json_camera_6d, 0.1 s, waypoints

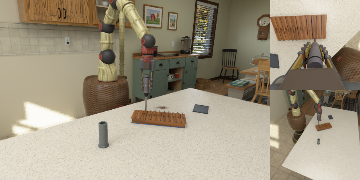R 71 -11 1154, -2 96 29, -98 -7 16, 32. Base. Camera 474, 2 -96 -27
{"arm": {"position": [0.071, -0.011, 1.154], "rotation": [-0.177, 0.283, -0.942, -0.984, -0.069, 0.164], "gripper": 0.032}, "base": [0.000, 0.000, 0.000]}

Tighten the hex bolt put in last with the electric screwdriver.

{"arm": {"position": [0.070, -0.007, 1.157], "rotation": [-0.178, 0.277, -0.944, -0.984, -0.069, 0.165], "gripper": 0.000}, "base": [0.000, -0.001, 0.000]}
